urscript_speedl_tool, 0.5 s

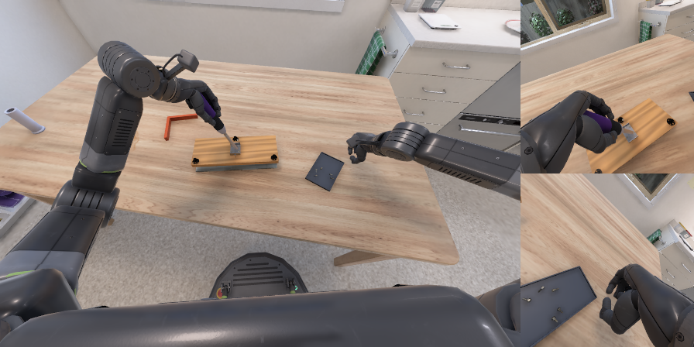R 325 499 382, 0 100 0, 7 0 100, 1, tips 17 36 106, 18 59 108, 7 44 74, -10 40 66, -21 39 60. L -133 344 410, 36 93 -5, -10 -2 -99, 21, tips 15 -26 124, 24 -60 124, 5 -65 125, -11 -43 57, -22 -41 51. Base. Head -3 53. Camera 556, 0 85 53, 100 0 0

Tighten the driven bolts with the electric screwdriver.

speedl(in_tool([0.000, 0.000, 0.000, 0.00, 0.00, 0.00]), a=5) # right
rq_move(253) # right
set_thumb([0.000, 0.000, 0.000]) # right
set_index([0.000, 0.000, 0.000]) # right
set_middle([0.000, 0.000, 0.000]) # right
set_ring([0.000, 0.000, 0.000]) # right
set_little([0.000, 0.000, 0.000]) # right
speedl(in_tool([0.005, 0.001, -0.020, 0.00, 0.00, 0.00]), a=5) # left
rq_move(238) # left
set_thumb([0.000, 0.000, 0.000]) # left
set_index([0.001, -0.002, 0.002]) # left
set_middle([0.000, 0.000, 0.000]) # left
set_ring([0.000, 0.000, 0.000]) # left
set_little([0.000, 0.000, 0.000]) # left
set_base([0.000, 0.000, 0.000])
set_head([0.00, 0.00])
